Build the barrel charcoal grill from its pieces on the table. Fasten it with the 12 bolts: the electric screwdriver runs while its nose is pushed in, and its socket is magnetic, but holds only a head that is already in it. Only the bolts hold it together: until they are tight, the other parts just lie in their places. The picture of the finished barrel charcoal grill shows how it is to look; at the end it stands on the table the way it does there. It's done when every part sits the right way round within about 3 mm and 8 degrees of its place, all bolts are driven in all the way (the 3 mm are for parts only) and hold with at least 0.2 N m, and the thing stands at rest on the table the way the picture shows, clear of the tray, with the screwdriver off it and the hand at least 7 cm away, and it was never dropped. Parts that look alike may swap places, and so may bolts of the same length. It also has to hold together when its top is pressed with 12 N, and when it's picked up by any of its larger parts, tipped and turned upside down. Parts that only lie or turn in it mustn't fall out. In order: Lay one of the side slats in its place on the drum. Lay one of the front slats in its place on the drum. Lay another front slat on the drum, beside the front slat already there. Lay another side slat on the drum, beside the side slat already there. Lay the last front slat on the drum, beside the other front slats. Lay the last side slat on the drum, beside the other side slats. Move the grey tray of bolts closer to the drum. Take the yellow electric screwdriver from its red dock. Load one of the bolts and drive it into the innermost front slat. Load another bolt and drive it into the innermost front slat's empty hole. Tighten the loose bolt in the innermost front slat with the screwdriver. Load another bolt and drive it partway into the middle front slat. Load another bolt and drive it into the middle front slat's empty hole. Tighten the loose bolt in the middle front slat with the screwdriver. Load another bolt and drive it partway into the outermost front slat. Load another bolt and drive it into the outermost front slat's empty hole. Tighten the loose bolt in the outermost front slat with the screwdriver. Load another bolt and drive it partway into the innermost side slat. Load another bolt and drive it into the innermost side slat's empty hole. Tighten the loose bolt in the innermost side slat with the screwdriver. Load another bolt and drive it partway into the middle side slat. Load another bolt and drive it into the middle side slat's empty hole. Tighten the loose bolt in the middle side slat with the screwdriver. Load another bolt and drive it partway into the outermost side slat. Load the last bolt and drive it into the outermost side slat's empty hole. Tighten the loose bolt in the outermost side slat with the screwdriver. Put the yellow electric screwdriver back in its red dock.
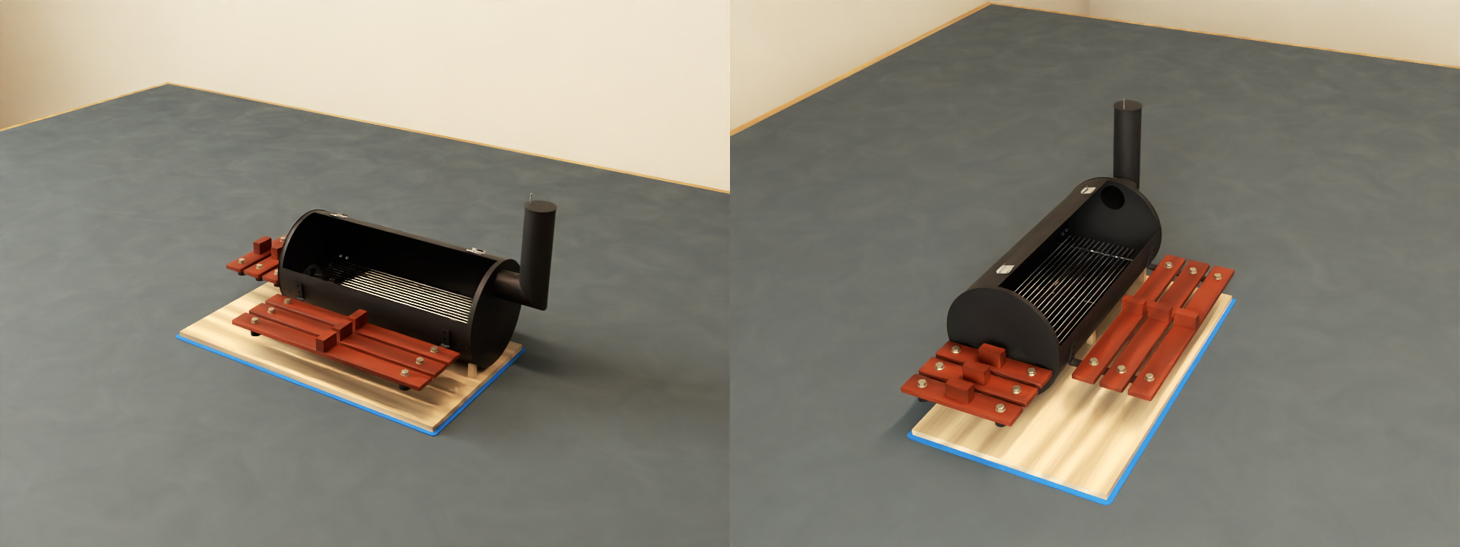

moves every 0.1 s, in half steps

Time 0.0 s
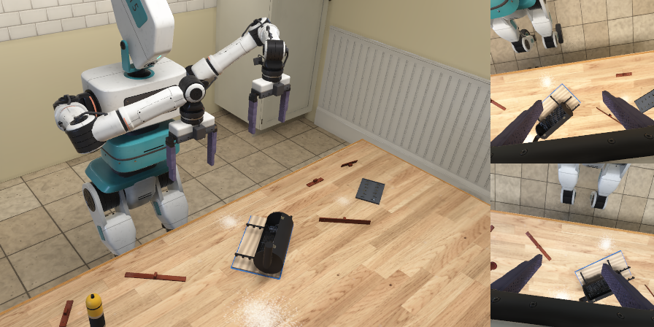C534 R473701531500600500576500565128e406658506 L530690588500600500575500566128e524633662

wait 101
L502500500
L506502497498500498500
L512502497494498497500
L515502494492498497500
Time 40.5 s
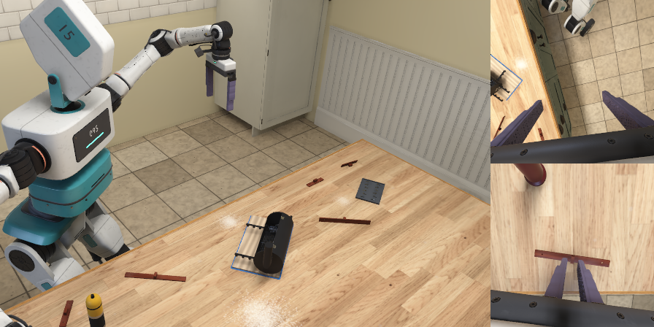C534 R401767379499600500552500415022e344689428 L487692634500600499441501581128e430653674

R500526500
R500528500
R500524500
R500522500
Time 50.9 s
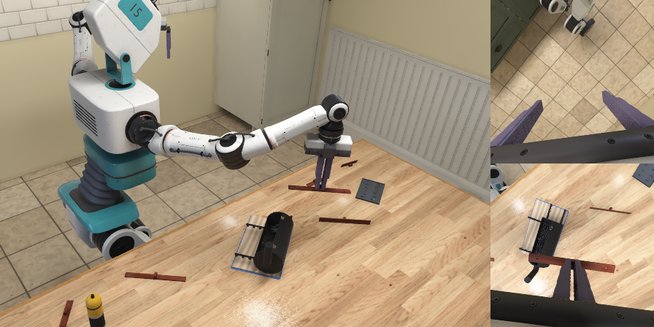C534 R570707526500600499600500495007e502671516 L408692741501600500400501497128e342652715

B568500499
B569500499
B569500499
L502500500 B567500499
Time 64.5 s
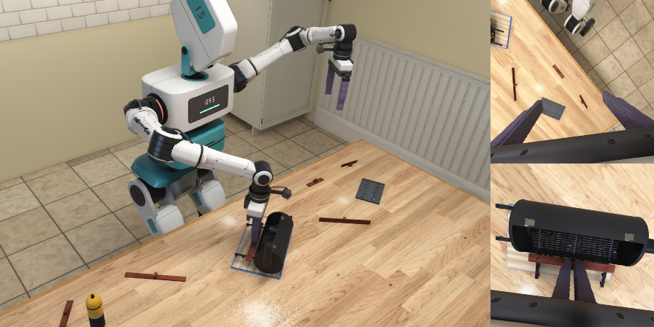C534 R524766529500600500474500403019e454675524 L598692650500600499483501599128e564654712

hold
hold
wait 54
R500492498 L502492502
R500476498 L504480503500498500500
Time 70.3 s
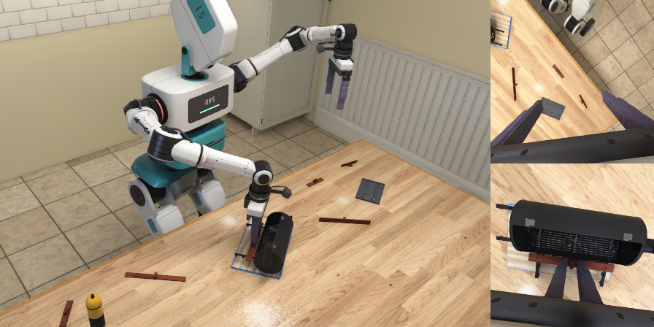C534 R524765529499600500474500403021e454674524 L598691651500600499483501598128e564653711

R488456497 L517496508500496500484
R470440500 L536538518500492500500
R454430502 L551572524500488500471
R444428505 L555582524500486500500e512530515
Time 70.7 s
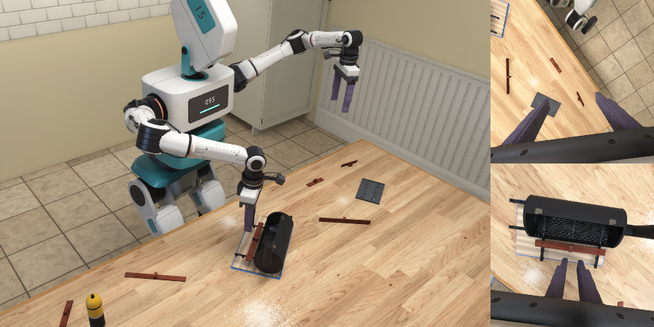C534 R516751529500600499474500403021e446668523 L607701655500600499476501597099e565657712

R438430505 L553584522500486500488
R436434506500500502500 L551588524500488498500
R434436506 L551590526500488498488
R432434506 L551588524500486498500
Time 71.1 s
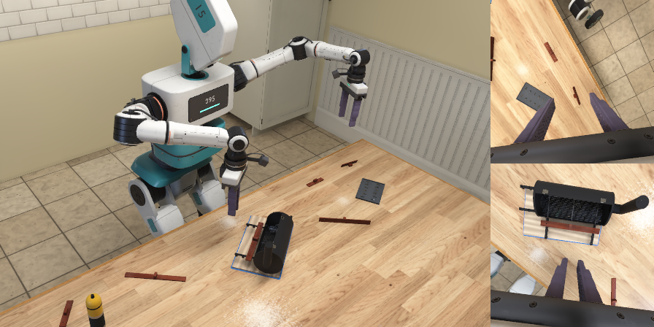C534 R502736530500600499474499403021e430661521 L618720660500600499466500594075e568664715

R430432502 L549586522500486498488
R429432498 L551588524500488500500e513538494
R432432500 L554588528500488500488
R434432500 L554586528500488498500
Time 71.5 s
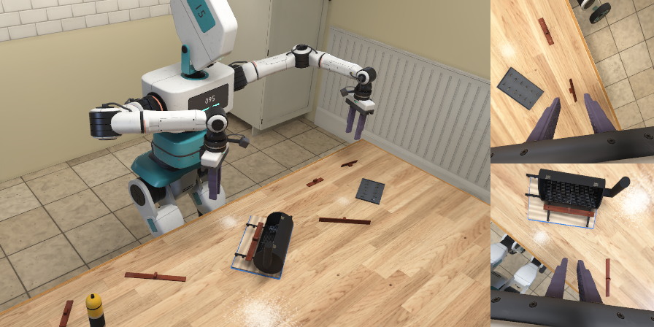C534 R487721531500600499474499403021e415658522 L630740666499600500457500590051e571672713

R433432498 L551582526500488498483
R433436498e443496515 L547584523500488498500
R441448499 L538578516500490498496
R456460501 L530566513500492498500
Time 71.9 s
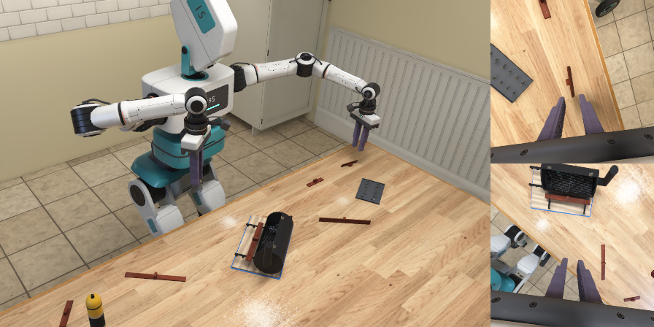C534 R475709530500600499474499403021e402658525 L638756670499600500450500587030e574679707

R474474501 L521552508500494498500
L512542503
R498498500 L504528500
L502512498
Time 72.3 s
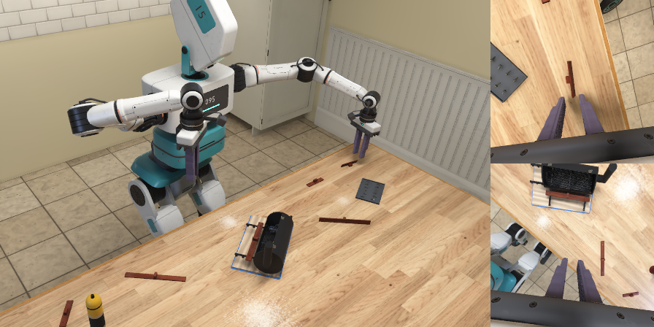C534 R472706531499600500474500403021e400658525 L641766671500600500448500585030e576683704

hold
hold
L500500500
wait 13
L498508502
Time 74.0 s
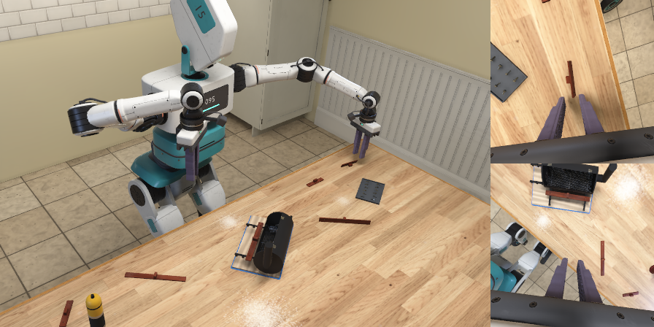C534 R472706531499600500474499403021e400658525 L641766671500600500448500585030e576683704

L498522504500502500500
L499532506500504500500
L497534504
L496530502500502500500
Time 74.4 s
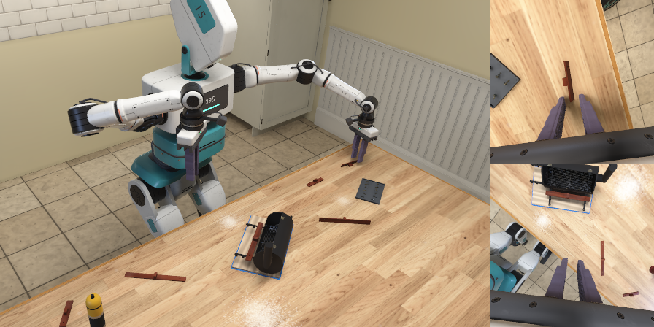C534 R472706531499600500474499403021e400658525 L640773672500600500450500586030e576685704

L498526500
L500518500
hold
hold
L500500500500500500470
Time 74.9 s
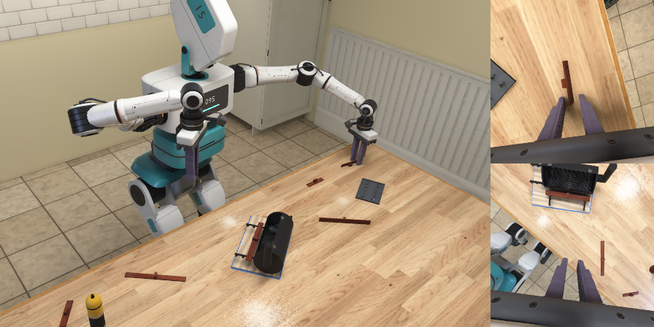C534 R472706531499600500474499403021e400658525 L640776672500600500450500587030e576687703

L500500500
hold
hold
hold
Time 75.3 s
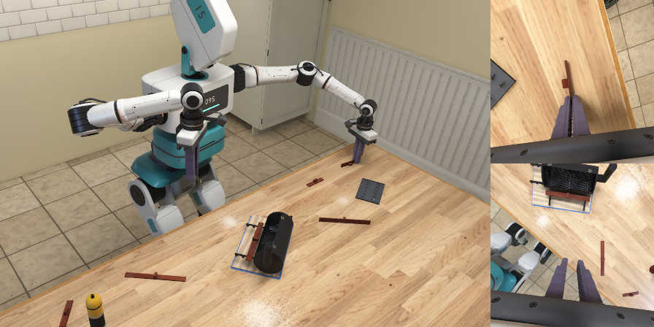C534 R472706531499600500474500403021e400658525 L640776672500600500450500587004e576687703

hold
hold
hold
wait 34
R504504502500494500500 L500490500
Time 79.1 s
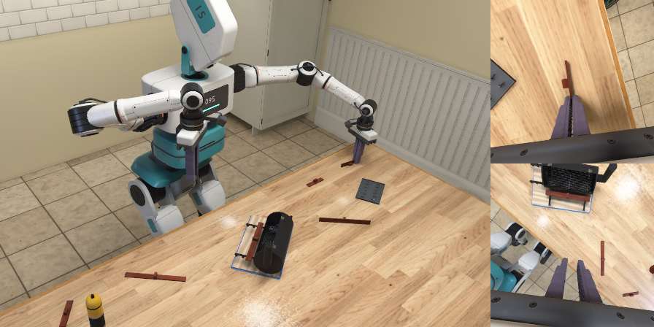C534 R472706531499600500474499403021e400658525 L640776672500600500450500587004e576687703

R511508507500484500500 L498474498e497480506
R518514514500474498500 L481466480500506500500
R524518517500468498500 L457470457500516500500
R528520519500464498500 L437478441500520500500e489490527
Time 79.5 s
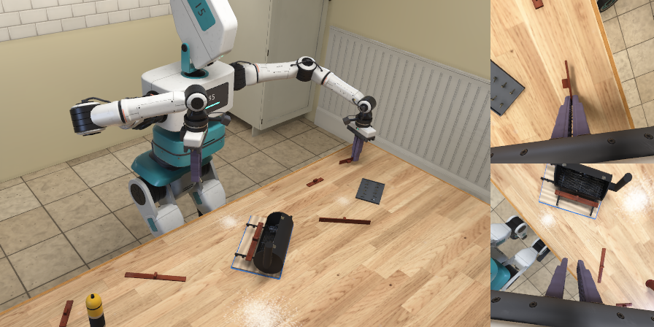C534 R475709533500600500491500400021e403657524 L636770667500600500455500589004e575683707

R531518520500464496500 L432478434500522500500
R529520521501466494500e514504496 L430476434500524502500
R531522520503466490500 L427472430498524502500
R533526522503466488500 L427476428498524502500
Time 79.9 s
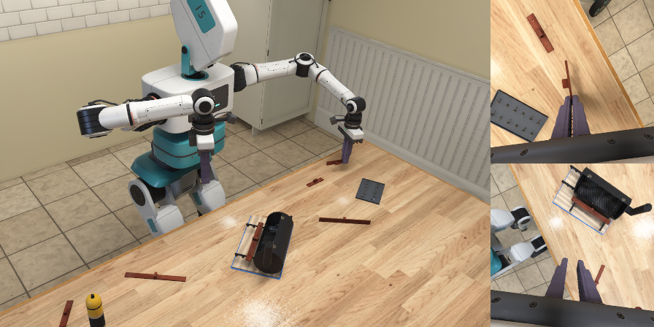C534 R482713538505600501518500402021e407658523 L620764653501600500471501596004e573680709

R535526524503468488500 L431476426500524502500
R539524524506470485500 L433472427500524502500
R539524526508470483500 L433470431500524502500
R539524526510472479500 L436466433500524502500
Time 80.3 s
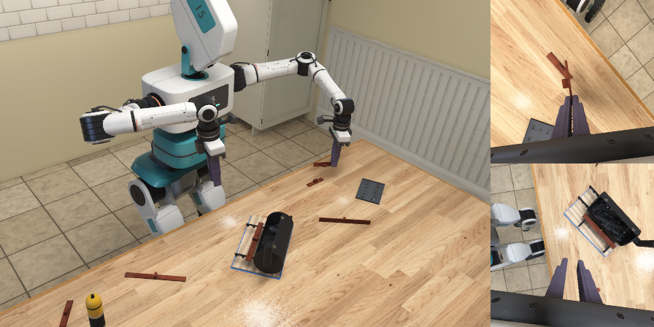C534 R491719543514599507542500409021e409662522 L605758637501600500490500599004e575677704

R539520526511474476507 L438466433500524502500
R537520526513476476500e489522493 L438466433498524500500
R537522526515480476500 L434466433498526500500
R540522527519482476500 L434464433500526502500
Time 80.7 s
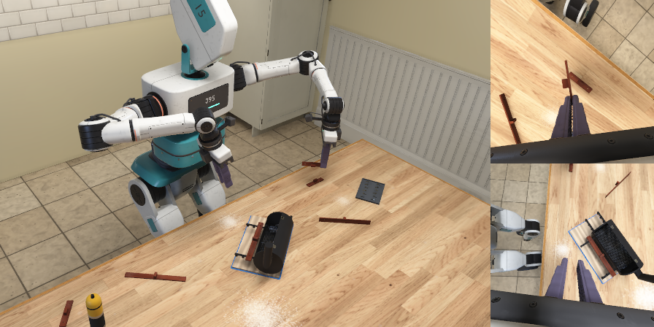C534 R499724549529594520558500418026e407667520 L591750622501600499509501600004e576672695

R540522527521482475500 L436466433500524502500
R537520526521486475500 L436468433500524500500e495474442
R535516526521488475500 L431470432500524500500
R533514526523490473500 L431470430500524502500
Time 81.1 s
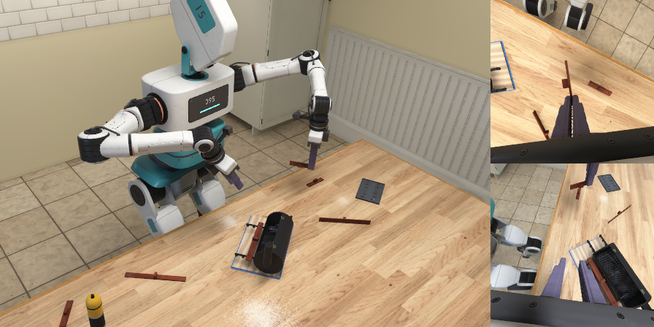C534 R507728554540584536566501425028e406676518 L578744609500600500525500597004e575667682

R531514522525492473500 L433472427498524502500
R529514521525492475500e492532497 L433474427498524500500
R527512521525494475500 L433474425498524500500
R525510521525494475500 L430480424500524500500
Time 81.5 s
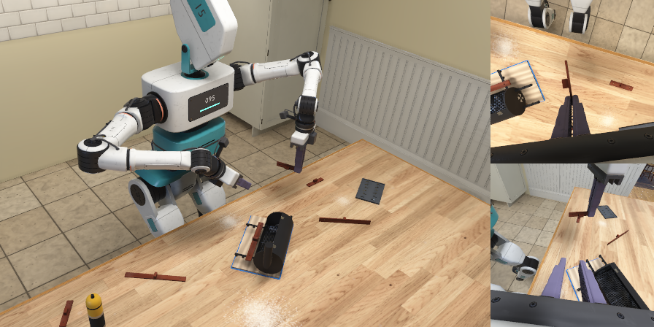C534 R514731559552567554572501430028e404683518 L563738593500600500543500590004e572663665

R524508519525496477500 L427490426500524500500
R522506517525496477500 L427494430498524500500e465494428
R520506516525496475500 L432496434498522500500
R520506516527498475500 L445498444498518500500
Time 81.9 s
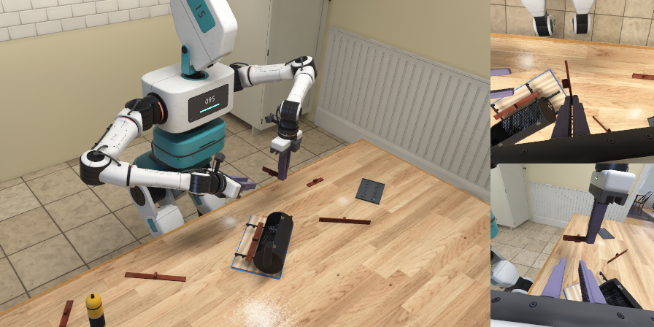C534 R520734564560542568574501433028e404694518 L545735576500600500560500580004e564662648

R522506515527498477500 L461500458498514500500
R522506515525500477500 L479500476498508500500
R522504515525500475500e517552506 L493500491
R517504510525500477500
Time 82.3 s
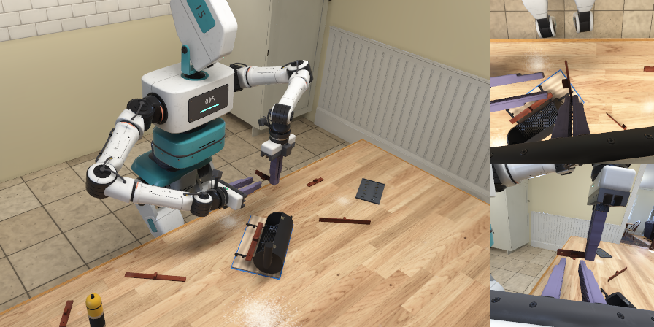C534 R524735567565515574575501434028e408705519 L539735570500600499565500576004e561663642

R515502508522500481500
R511500505514502486500
R504500503
hold
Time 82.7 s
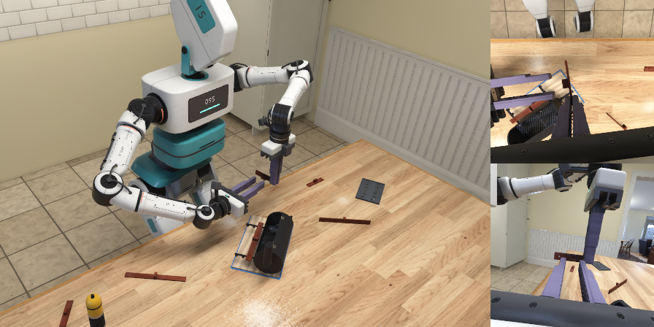C534 R527735569566500575575501434028e410713520 L539735570500600499565501576004e561663642

hold
hold
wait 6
R505498505
R512494515500498500500
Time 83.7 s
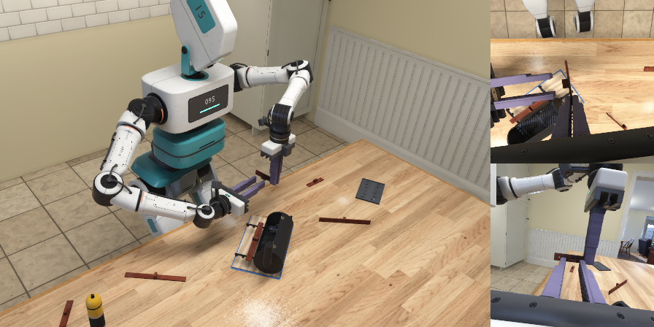C534 R527735570566500575575501434028e410713520 L539735570500600499565501576004e561663642

R517494520
R516496518
R514498518
R512500517
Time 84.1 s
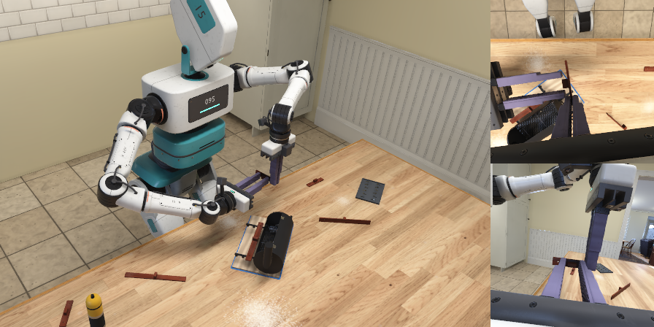C534 R531734574566500575575501434028e414714520 L539735570500600499565501576004e561663642

R507500511
hold
hold
R500500500500500500472
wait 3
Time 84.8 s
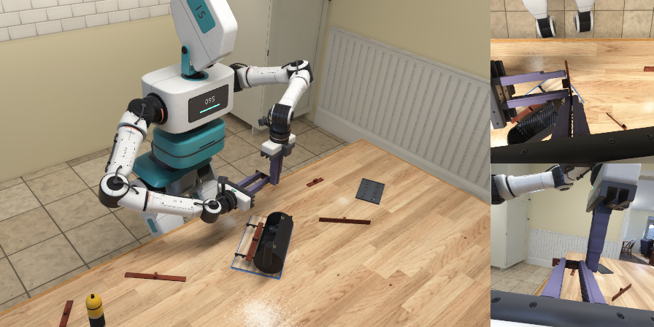C534 R531734575566500575575501434022e414714520 L539735570500600499565501576004e561663642

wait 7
L502500500500500500514
hold
hold
hold
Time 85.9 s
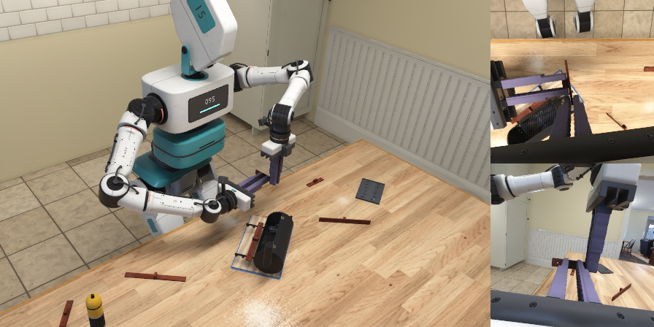C534 R531734575566500575575501434017e414714520 L539735570500600499565501576017e561663642

L500500500
hold
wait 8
L500496500
L498480500
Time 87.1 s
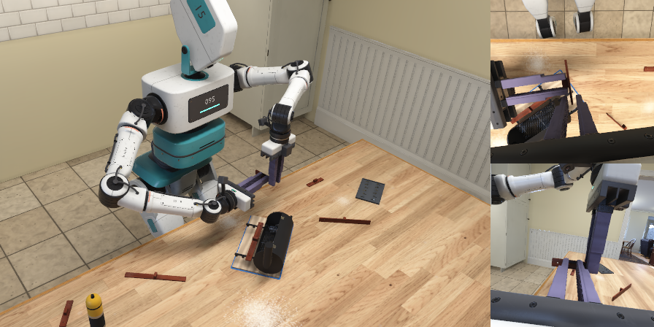C534 R531734575566500575575501434017e414714520 L539735570500600499565501576018e561663642

L500462504
L509452527
R502500500498500502500 L523450554e521470554
R506506497491498507500 L533458577
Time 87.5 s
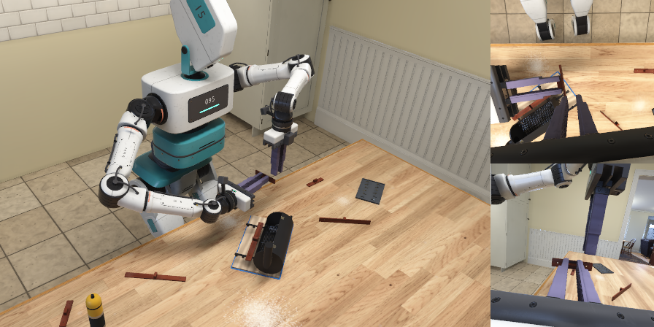C534 R531734575566501575575501434017e415714520 L541727574500600499565501576018e563658648

R507512495484496514500 L539468588
R509516493478494519500 L537474592
R511518491474494521500 L535476590e523492590
R511518491473494523500 L531474591
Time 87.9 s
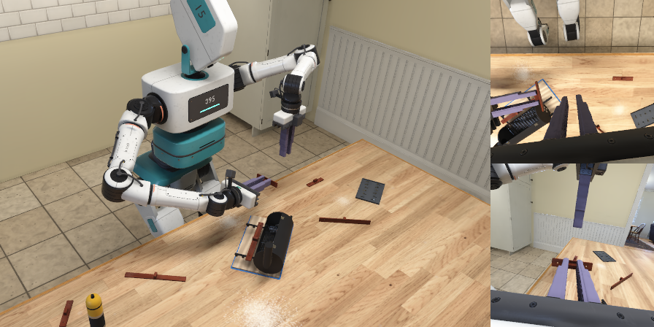C534 R533737573561521576578501437017e419705517 L550719595500600499565501576018e569656669

R511518491471492524500 L531474591
R511520491470492522500 L535474590
R513520488470492522500e548438498 L539474590e502508586
R512518486470492520500 L541476590
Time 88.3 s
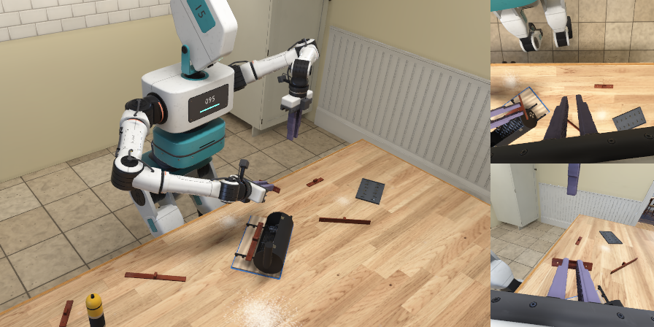C534 R536741571551547572581501442017e429693516 L557713615500600499565501576018e572657689

R510518487470492520500 L541476592
R511518489470492520500 L537474588
R511516489470490520500 L532472579
R510516487470490518500 L524478562e488508550
